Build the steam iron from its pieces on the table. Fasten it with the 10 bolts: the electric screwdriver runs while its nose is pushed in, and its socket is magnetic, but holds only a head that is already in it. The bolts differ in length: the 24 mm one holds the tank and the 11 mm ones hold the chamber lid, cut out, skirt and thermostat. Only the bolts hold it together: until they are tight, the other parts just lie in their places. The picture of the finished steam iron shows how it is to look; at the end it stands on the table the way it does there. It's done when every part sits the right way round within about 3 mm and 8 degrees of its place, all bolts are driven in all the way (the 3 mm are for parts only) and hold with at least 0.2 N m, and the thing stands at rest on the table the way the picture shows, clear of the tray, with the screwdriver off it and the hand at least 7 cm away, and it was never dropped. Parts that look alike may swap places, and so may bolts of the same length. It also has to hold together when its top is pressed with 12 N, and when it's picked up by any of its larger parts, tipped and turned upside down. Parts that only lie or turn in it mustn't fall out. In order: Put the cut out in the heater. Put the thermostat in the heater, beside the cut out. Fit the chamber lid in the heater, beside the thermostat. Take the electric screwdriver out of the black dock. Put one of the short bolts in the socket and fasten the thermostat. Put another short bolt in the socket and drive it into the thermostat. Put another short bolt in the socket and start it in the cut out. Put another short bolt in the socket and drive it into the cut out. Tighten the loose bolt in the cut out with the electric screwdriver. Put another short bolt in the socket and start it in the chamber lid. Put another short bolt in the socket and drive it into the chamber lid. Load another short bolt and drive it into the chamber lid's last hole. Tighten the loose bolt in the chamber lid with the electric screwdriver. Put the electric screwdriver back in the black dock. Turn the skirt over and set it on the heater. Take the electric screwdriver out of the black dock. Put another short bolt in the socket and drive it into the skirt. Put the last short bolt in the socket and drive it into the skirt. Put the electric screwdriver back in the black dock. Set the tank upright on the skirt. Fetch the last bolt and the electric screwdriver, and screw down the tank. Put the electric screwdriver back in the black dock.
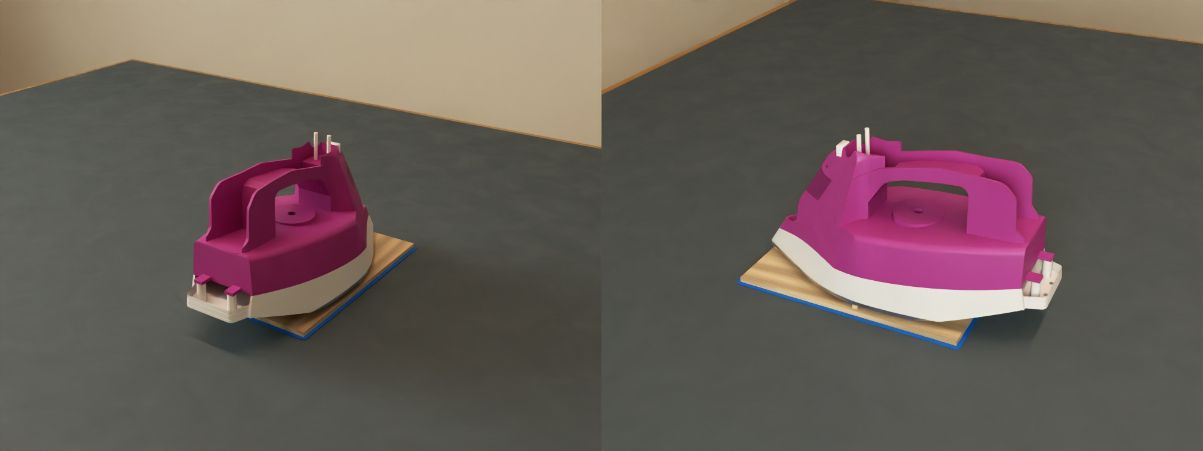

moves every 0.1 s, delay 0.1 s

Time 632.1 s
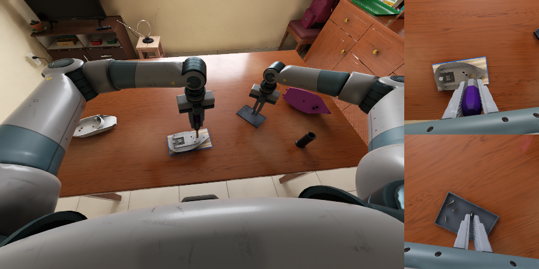C560 R578665379500600499589500454009e631572318 L496635339499600501598500521029e412568331

hold
hold
hold
hold
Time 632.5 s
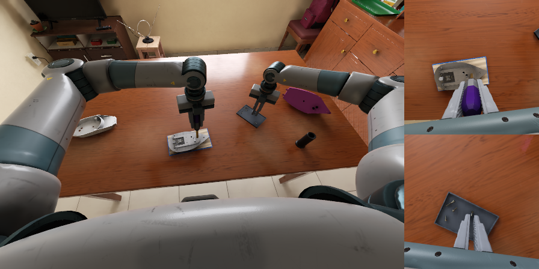C560 R578665379500600499589500454009e631572318 L496635339499600501598500521029e412568331

L500499500
L500495499
L500491499
L500487499
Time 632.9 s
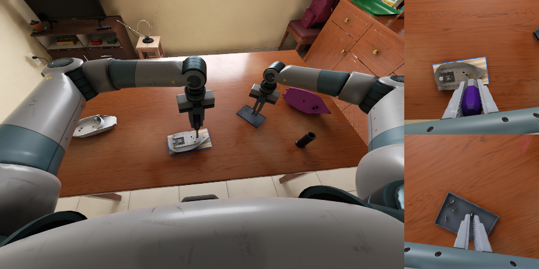C560 R578665378500600499589500454009e631571318 L496634339499600501598500521029e412567331

L499481499
L499479499
L499486498
L499492499
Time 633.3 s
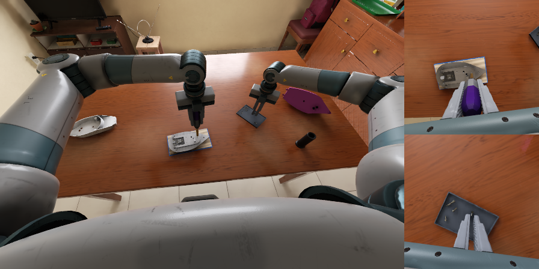C560 R578665378500600499589500454009e631571318 L496629339500600501598500521029e411565332

hold
hold
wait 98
R499501499500501499500
R499505499500502499500
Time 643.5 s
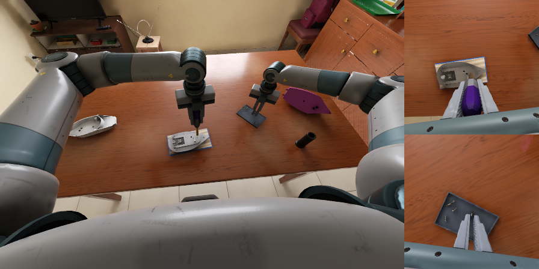C560 R578665378500600499589500454009e631571317 L496628339500600501598500521029e412564332

R499507499
R499508499
R499506499501501500500
R499504499
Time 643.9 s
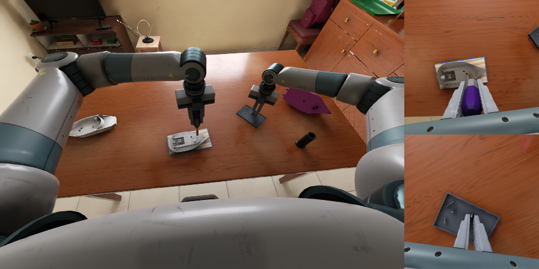C560 R578667378501600499588499452009e630573318 L496628339500600501598500521029e412564332

R500502499
R500500499500500500500
hold
hold
hold
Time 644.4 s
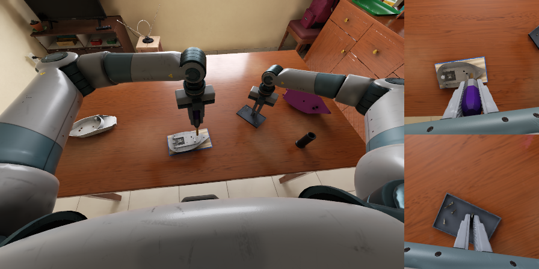C560 R578668379500600499588499452009e630573318 L496628339500600501598500521029e412564332

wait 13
R500500499500500500497
hold
hold
R500500498500500499497
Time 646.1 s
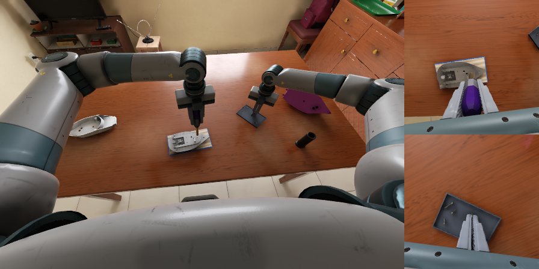C560 R578668379500600499588499452003e630573318 L496628339500600501598500521029e412564332

hold
hold
hold
hold
R500500498500500500506
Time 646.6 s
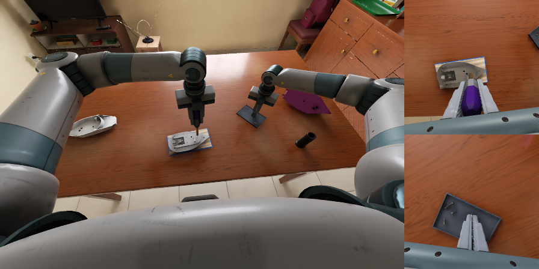C560 R578668379501600499588499452001e630573318 L496628339500600501598500521029e412564332

hold
hold
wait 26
R499498499500500500490 L500497499
R500490498 L507492499500502500500
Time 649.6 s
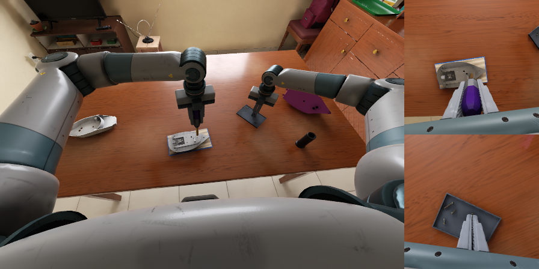C560 R578668378501600500588499452002e630573318 L496628339500600501598500521029e412564332

R499480497499498501500 L516484498500504500500
R496468493499490505500 L529475498500508500500
R492462487498480511500e516483490 L538468497500512500500
R487464479499470518500 L545463498500517500500
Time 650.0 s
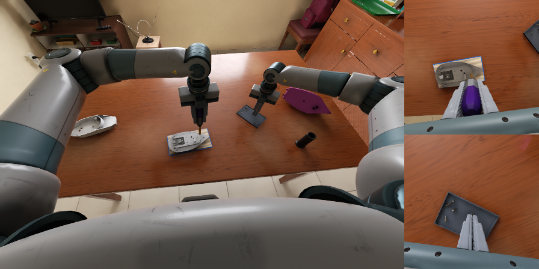C560 R577663378499600499589500455001e632571317 L501625339500600501599500517029e416561333

R484470472499464523500 L549461497500521500500
R482478469502460526500 L551461497500525499500
R482483470504459528500 L552463498500527499500
R482487472508460529500 L553465499501526499500
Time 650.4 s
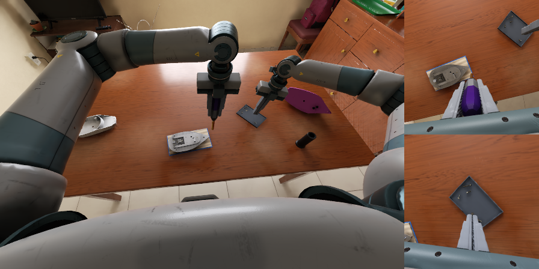C560 R573653370478597494597522491001e640567310 L516612338500600500600500495029e432553337

R483488475510461529500 L553468499501523499500
R483490476513463530500 L552476498501518499500
R484490477516464531500 L546487498500513499500
R484491477519466532500 L532500498500508499500
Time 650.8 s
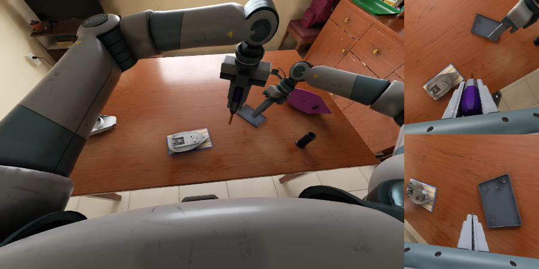C560 R567649361451586487579550537001e646570301 L534602338501600501594500467029e449546337

R483490477521468532500 L517510498500505499500
R483490478523470532500 L506515498
R483490477525472533500 L500515499501501500500
R482491476528475533500 L499511499
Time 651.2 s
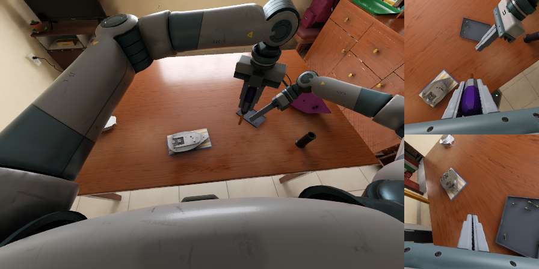C560 R561646354429568482537558572001e648576294 L543604338501600500592499460029e457546336

R481492474529478534500 L499506499
R477492471531481534500e496529484 L499502498500500500500
R474493470531483534500 Le502506500
R471494472529487531500e491533488
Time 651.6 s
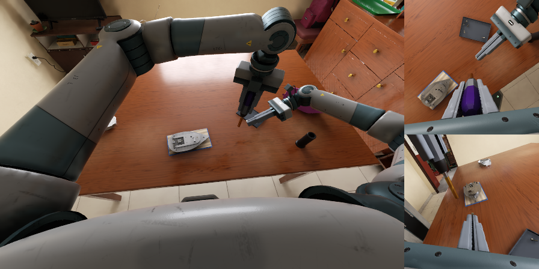C560 R555644346412543478495537593001e648585288 L543608338501600501591500460029e457548336

R469497476524491526500
R472498483516495517500
R477501488508497509500
R484501493
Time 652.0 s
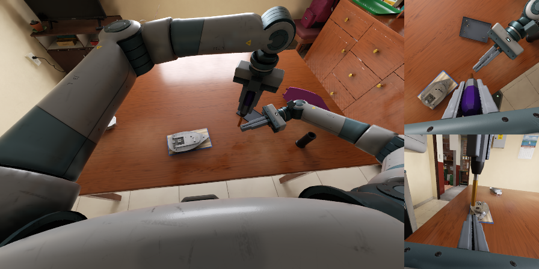C560 R546643338405521476477503597001e646595284 L543608338501600501591499460029e457549336

R490500497
R494500498
hold
hold
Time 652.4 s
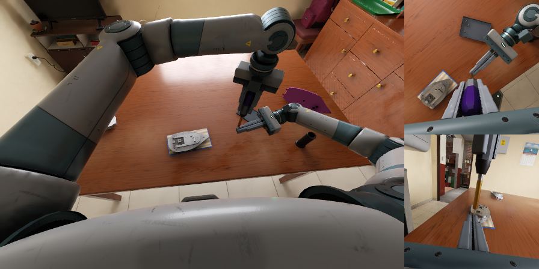C560 R542643337405518476475501597001e644598284 L543608338501600501592499460029e458549336

hold
hold
hold
R499499499501500500500
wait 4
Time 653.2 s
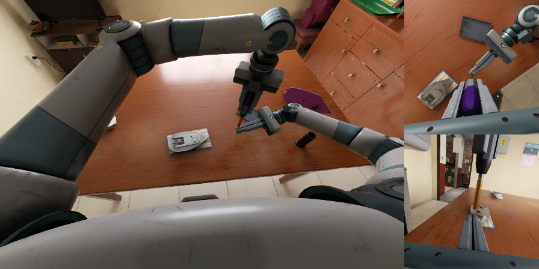C560 R542643337405519476475500597001e644598284 L543608338501600501592499460029e458549336

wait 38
L499500498
L497503496
L497505495
L497506496
R499498499 L498504497
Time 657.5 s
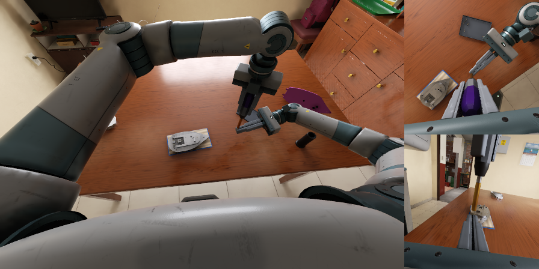C560 R542643337405519476475500597001e644598284 L542609337501600501592499460029e457550336

L498503498
hold
hold
hold
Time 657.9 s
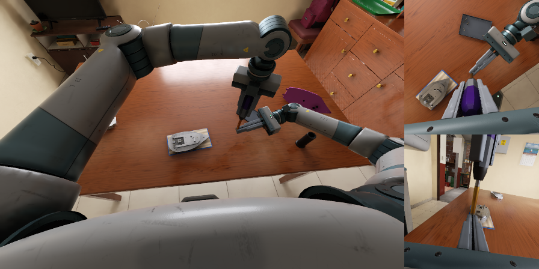C560 R542643337405519476475500597001e644598284 L542611337501600501592499460029e457551336

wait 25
L499499499
L499500499500499500500
L498501499500494500500
L498501499500487500500
L498500498500479500500
